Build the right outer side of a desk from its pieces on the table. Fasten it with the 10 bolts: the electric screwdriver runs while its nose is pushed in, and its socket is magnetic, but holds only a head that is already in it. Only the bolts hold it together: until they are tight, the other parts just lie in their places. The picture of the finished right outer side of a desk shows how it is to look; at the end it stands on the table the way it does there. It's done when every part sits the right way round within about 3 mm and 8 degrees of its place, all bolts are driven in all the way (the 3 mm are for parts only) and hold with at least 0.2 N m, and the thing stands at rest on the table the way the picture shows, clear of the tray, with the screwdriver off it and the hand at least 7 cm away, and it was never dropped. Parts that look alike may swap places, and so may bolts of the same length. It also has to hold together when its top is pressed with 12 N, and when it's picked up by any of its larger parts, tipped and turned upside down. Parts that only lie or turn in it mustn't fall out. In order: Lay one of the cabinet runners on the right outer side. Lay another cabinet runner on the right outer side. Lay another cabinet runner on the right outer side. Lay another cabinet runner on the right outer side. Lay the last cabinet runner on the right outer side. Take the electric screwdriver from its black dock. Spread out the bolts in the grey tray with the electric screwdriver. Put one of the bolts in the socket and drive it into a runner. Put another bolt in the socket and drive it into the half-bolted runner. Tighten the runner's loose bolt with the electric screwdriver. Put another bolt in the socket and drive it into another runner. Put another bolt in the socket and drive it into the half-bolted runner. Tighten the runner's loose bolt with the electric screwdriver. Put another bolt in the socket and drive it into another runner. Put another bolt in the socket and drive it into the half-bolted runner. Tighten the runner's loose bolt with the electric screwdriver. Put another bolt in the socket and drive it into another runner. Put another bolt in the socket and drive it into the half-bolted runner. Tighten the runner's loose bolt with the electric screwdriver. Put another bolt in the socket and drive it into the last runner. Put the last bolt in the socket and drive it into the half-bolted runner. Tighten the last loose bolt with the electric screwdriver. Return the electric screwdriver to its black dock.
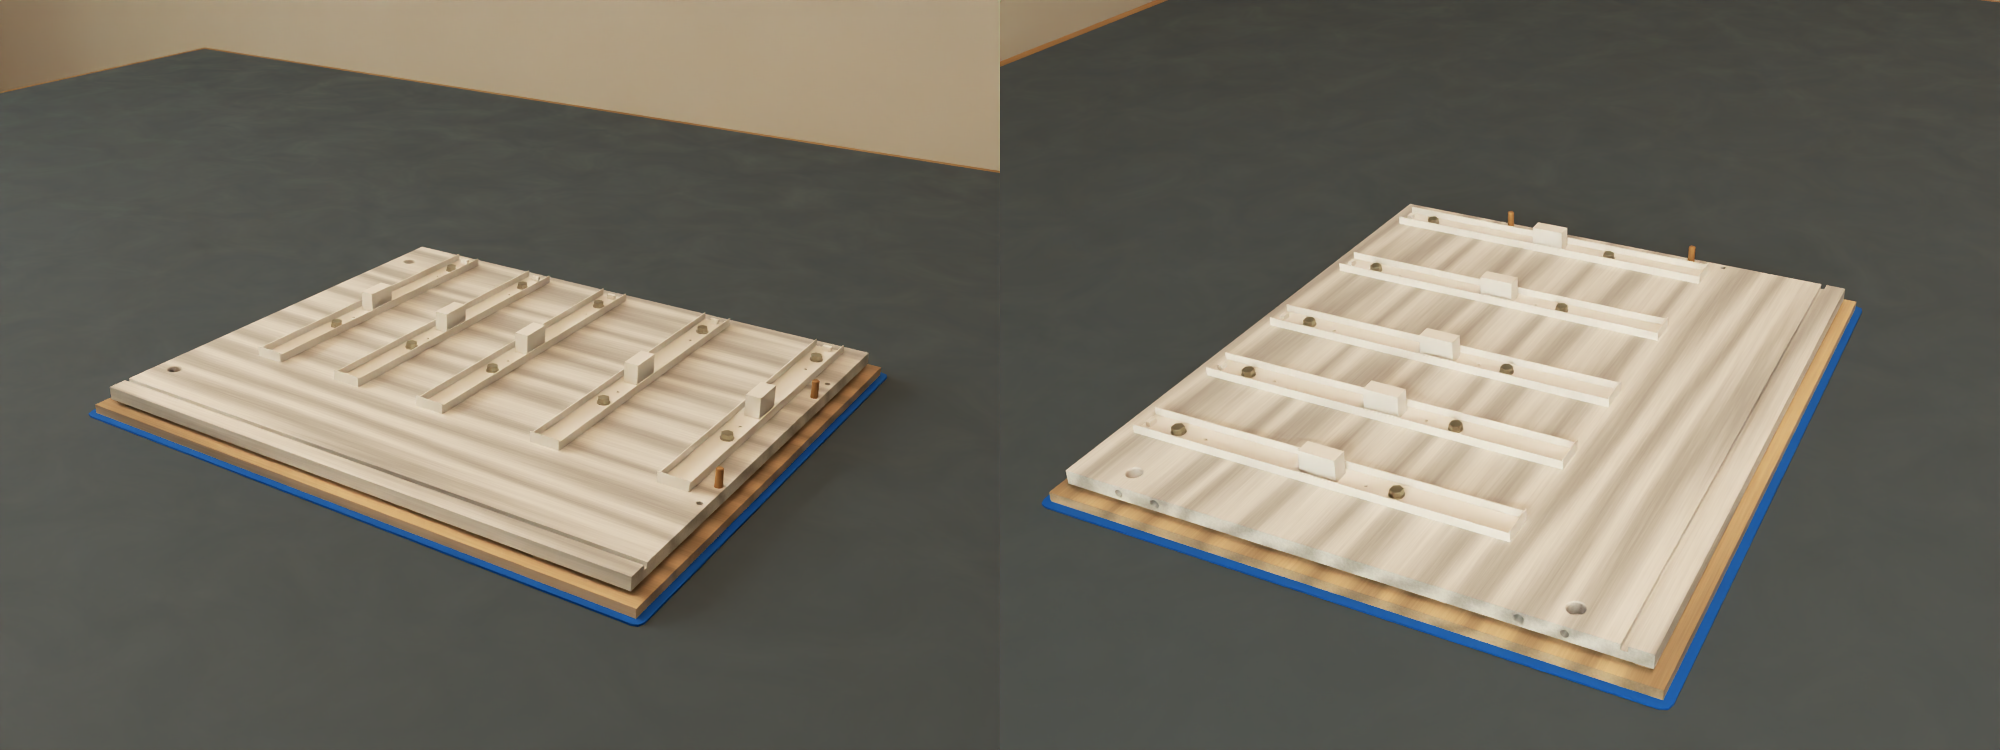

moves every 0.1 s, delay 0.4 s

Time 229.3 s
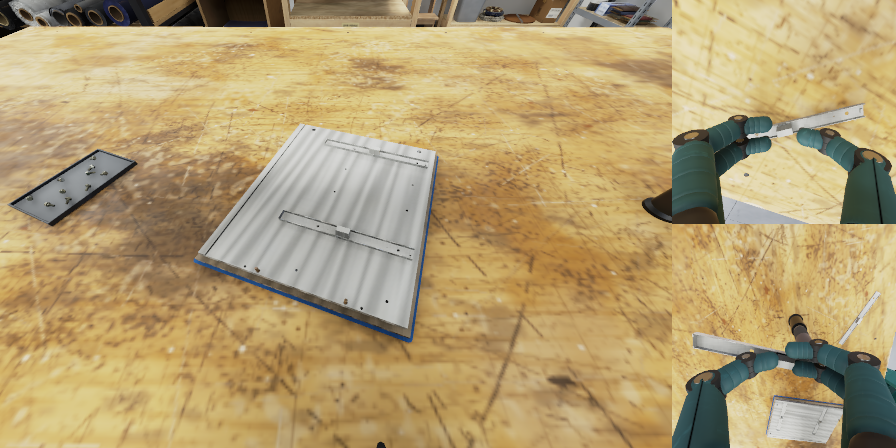C555 R626509316500600498495498400009t500486630i512509628m488515631e630442243 L333566267500600499591500541024t500521630i512481630m488480631e358453224 E500555

R412492512500467500500e460492539
R413492505500468500500
R417492499500469500500e458491530
R422494493500470500500
R429494489500472500500e461492521
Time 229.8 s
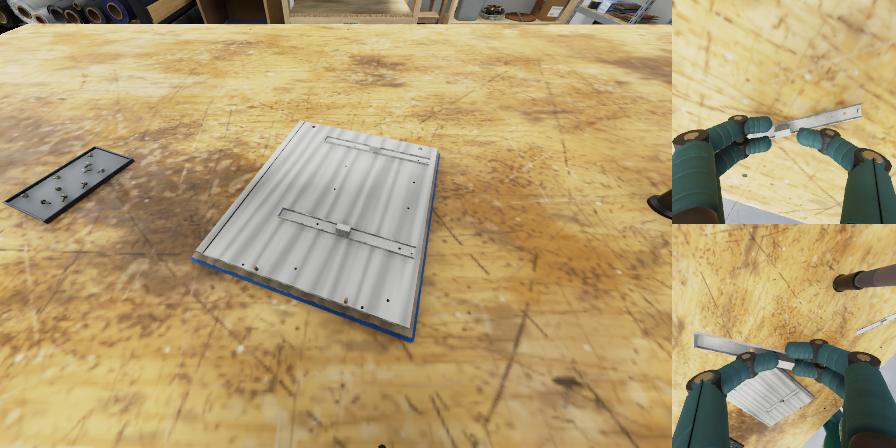C555 R582499334500600500555500417009t500486630i512509628m488515631e616435268 L335561268500600501591500541024t500521630i512481630m488480631e360448223 E500555

R436494485500474501500
R444496483500477501500e467494512
R453497483500479501500
R462498485500483500500
R471501487499487500500
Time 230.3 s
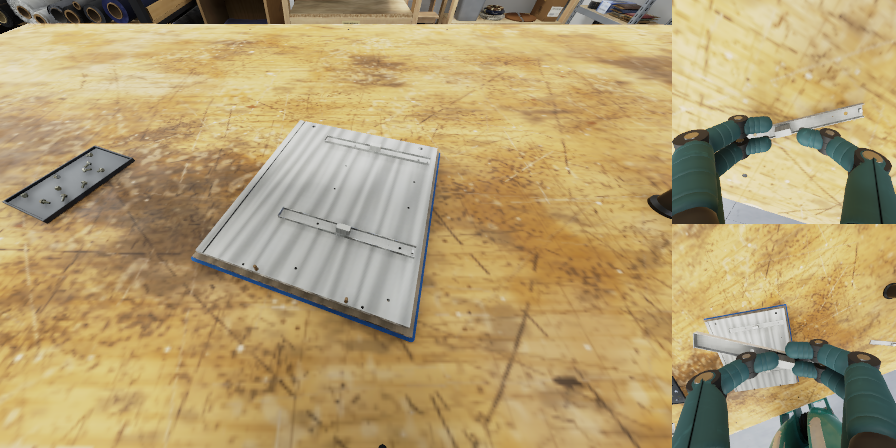C555 R539496333501600500592499460009t500486630i512509628m488515631e594430283 L335561268500600500591500541024t500521630i512481630m488480631e360447223 E500555

R480499491500491501500e487496503
R490500495500495501500
R497500498
hold
hold
